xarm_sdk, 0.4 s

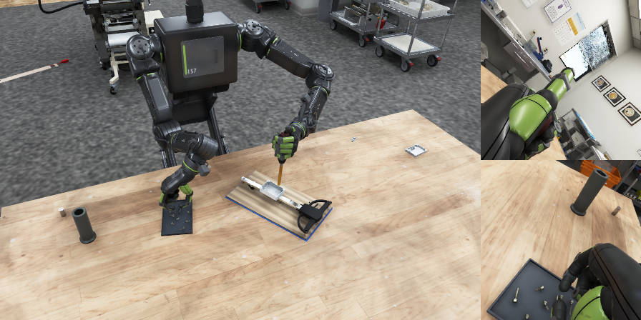R 552 -242 45, 20 -3 -98, -15 -99 0, 3, tips 18 34 106, 18 60 108, 7 44 74, -10 40 66, -22 39 59. L 593 34 267, -1 -99 13, -99 -1 -12, 0, tips 68 -94 80, 22 -39 75, 5 -34 70, -11 -32 68, -29 -46 76. Base. Camera 1404 -378 907, -73 30 -62, 37 93 1
right.set_servo_cartesian([552.4, -242.0, 45.1, 179.9, -11.7, -8.6])
right.set_gripper_position(26)
right.move_thumb(17.6, 33.9, 106.3)
right.move_index(18.5, 59.9, 108.2)
right.move_middle(6.6, 43.8, 73.8)
right.move_ring(-9.7, 40.1, 66.3)
right.move_little(-21.7, 39.5, 59.2)
left.set_servo_cartesian([593.0, 33.8, 267.1, -41.6, -79.6, 131.5])
left.set_gripper_position(0)
left.move_thumb(68.0, -94.3, 79.6)
left.move_index(21.8, -39.1, 75.5)
left.move_middle(4.7, -33.8, 70.0)
left.move_ring(-11.0, -32.1, 68.2)
left.move_little(-28.8, -45.8, 75.6)
base.move(0.0, 0.0, 0.0)

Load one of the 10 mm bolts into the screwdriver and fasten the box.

right.set_servo_cartesian([553.8, -243.1, 6.5, 180.1, -11.8, -1.8])
right.set_gripper_position(38)
right.move_thumb(17.7, 33.8, 106.3)
right.move_index(18.5, 60.9, 108.2)
right.move_middle(6.6, 43.5, 73.2)
right.move_ring(-9.7, 40.1, 66.4)
right.move_little(-21.4, 39.6, 58.5)
left.set_servo_cartesian([592.8, 33.4, 267.6, -42.6, -79.8, 132.6])
left.move_thumb(64.6, -95.9, 80.0)
left.move_index(22.0, -38.9, 72.2)
left.move_middle(4.8, -35.6, 65.9)
left.move_ring(-11.1, -33.9, 64.4)
left.move_little(-28.8, -45.7, 74.3)
base.move(0.0, 0.1, 0.0)
